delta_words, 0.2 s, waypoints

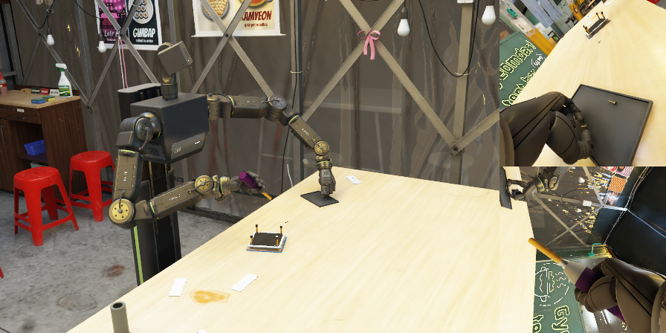R 17 646 1703, 81 39 -44, 58 -65 50, 0, tips 13 39 102, 18 43 103, 4 38 101, -10 41 103, -23 39 90. L 274 834 2086, 0 100 0, -4 0 100, 8, tips 15 -24 91, 15 -54 92, 5 -36 62, -8 -34 55, -18 -32 50. Base. Camera 837, -1 31 95, 100 5 0

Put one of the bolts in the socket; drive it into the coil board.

R up 1 tipaway 0 open 1t505527484i498476485m500498499r500501500l500498499 L down 2 tipaway 0 close 1t500500500i500501500m500500500r500500499l500500500 B500500500
